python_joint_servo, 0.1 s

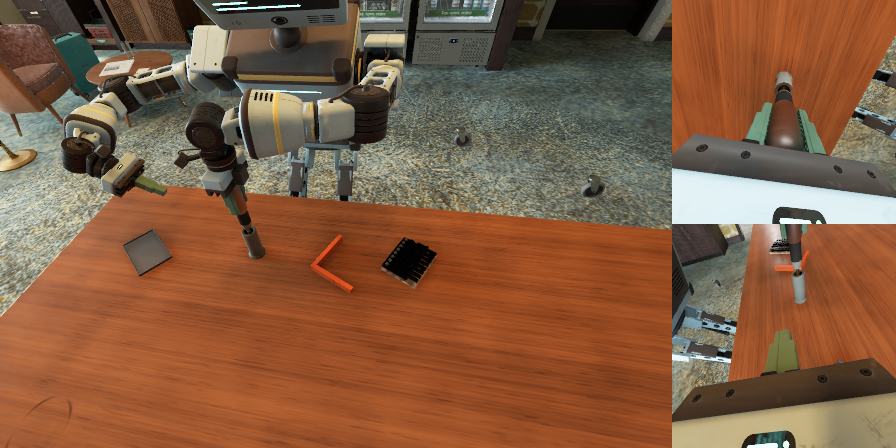R joints 81 77 -54 100 -39 73 -82, 454 -314 166, -2 87 -50, 100 2 0, 0. L joints 130 2 -90 77 -81 92 -17, 506 -60 197, 0 -1 -100, -100 5 0, 34. Torso joints 359. Base. Camera 993 296 717, -65 -16 -74, -18 98 -5
right.servo_j([1.410, 1.349, -0.937, 1.741, -0.689, 1.277, -1.426])
right.gripper.move(0.000)
left.servo_j([2.273, 0.026, -1.566, 1.343, -1.407, 1.613, -0.303])
left.gripper.move(0.034)
torso.move(0.359)
base.move(0.000, 0.000, 0.000)

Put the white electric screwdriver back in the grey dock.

left.servo_j([2.259, 0.028, -1.575, 1.352, -1.419, 1.599, -0.298])
left.gripper.move(0.000)
